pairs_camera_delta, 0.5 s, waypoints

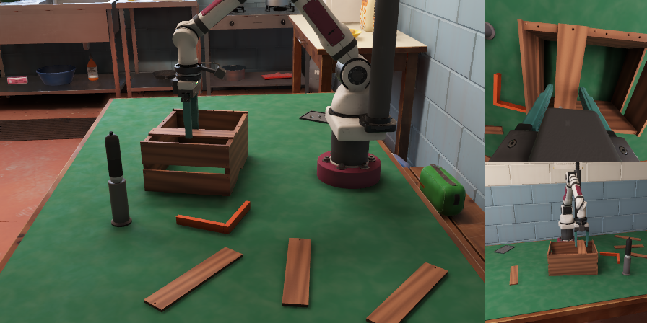R -133 -83 1427, 2 92 38, 17 -38 91, 53. Camera 1376, -2 -92 -39

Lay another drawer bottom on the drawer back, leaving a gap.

position x=+11 y=-13 z=-26 rotation rx=+0.1 ry=+3.6 rz=+1.5
